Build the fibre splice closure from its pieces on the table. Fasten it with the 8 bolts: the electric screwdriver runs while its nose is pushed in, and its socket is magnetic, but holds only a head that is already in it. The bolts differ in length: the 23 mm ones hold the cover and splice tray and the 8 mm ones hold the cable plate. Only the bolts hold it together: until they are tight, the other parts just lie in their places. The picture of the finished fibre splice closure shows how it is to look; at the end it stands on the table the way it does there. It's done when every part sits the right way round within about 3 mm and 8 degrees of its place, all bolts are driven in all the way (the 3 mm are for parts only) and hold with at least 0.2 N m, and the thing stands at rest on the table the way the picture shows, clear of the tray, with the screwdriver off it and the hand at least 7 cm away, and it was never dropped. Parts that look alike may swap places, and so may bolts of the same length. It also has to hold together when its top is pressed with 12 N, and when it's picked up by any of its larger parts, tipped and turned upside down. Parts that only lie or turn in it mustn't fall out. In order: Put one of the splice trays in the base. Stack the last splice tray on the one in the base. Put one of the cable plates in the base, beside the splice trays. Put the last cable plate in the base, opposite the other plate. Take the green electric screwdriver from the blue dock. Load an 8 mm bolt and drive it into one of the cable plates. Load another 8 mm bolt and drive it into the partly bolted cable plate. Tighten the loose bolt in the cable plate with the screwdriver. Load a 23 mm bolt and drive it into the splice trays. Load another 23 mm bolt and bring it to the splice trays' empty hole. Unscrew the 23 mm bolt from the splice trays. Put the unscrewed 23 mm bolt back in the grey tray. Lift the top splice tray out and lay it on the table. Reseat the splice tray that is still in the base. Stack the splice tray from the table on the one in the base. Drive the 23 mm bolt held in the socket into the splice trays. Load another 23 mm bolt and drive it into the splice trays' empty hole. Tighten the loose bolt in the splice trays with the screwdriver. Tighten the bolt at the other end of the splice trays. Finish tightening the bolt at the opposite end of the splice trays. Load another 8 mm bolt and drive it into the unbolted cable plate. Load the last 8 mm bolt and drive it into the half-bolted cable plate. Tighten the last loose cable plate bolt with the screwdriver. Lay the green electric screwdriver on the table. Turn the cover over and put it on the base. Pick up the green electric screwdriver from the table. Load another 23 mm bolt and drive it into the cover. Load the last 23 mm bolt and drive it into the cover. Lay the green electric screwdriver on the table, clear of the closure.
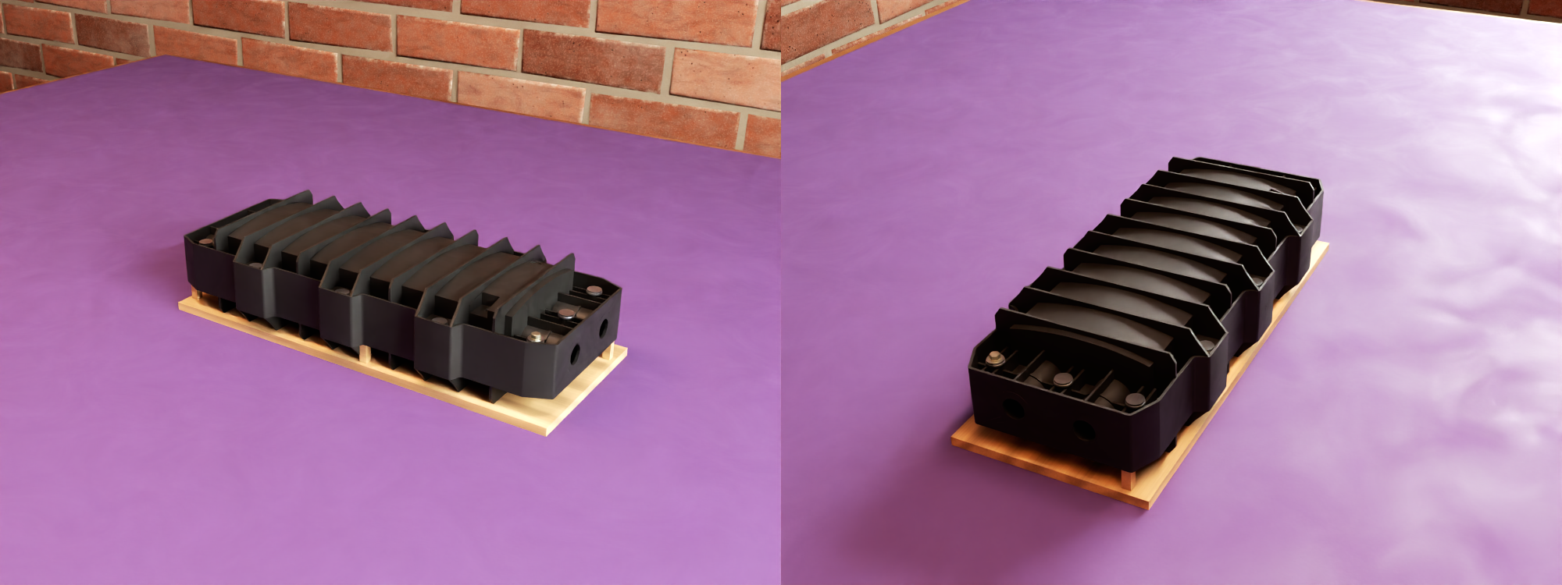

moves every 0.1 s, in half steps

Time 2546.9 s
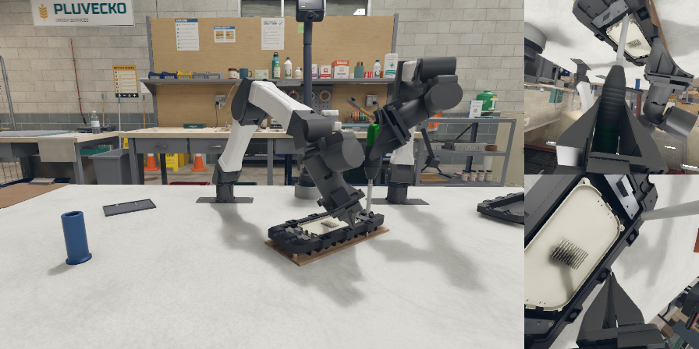C513 R556561404555583493583446514002 L568525424418555517479499402035

hold
hold
hold
hold
hold
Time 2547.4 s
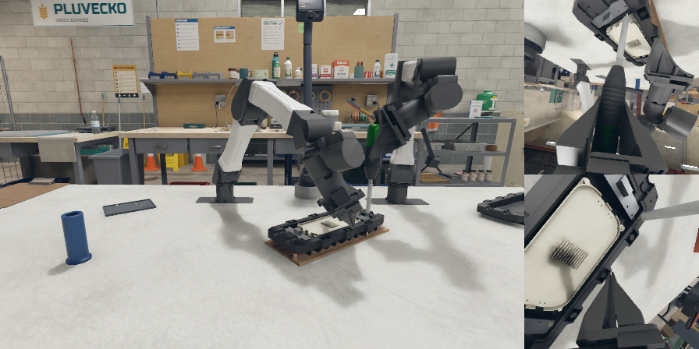C513 R556561404555583493583446514002 L568525424418555517479499402035

hold
hold
hold
hold
hold
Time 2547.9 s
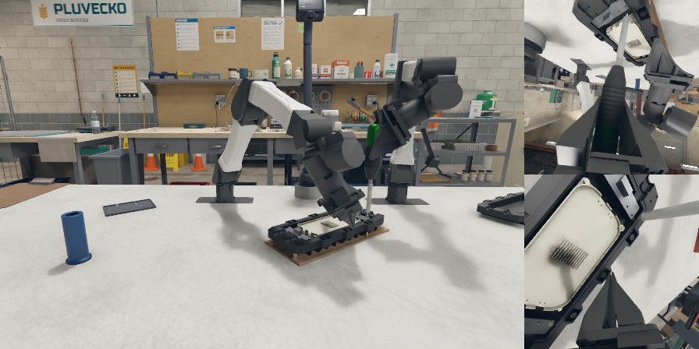C513 R556561404555583493583446514002 L568525424418555517479499402035

hold
hold
hold
hold
hold
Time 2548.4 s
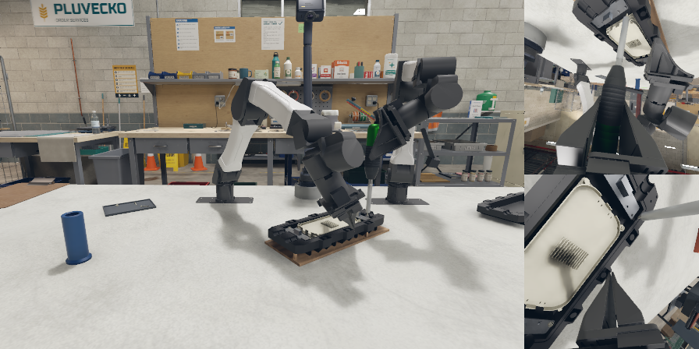C513 R556561404555583493583446514002 L568525424418555517479499402035

hold
hold
hold
hold
hold
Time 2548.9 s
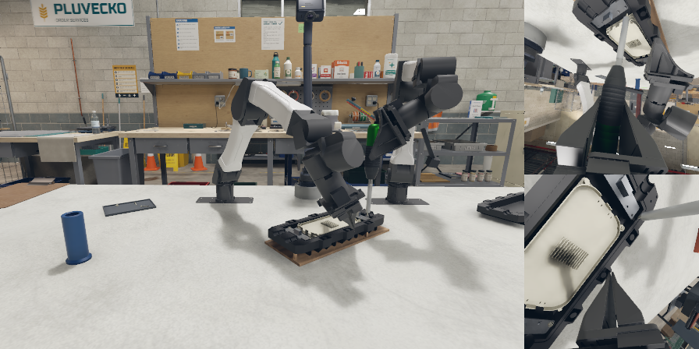C513 R556561404555583493583446514002 L568525424418555517479499402035

hold
hold
hold
hold
hold
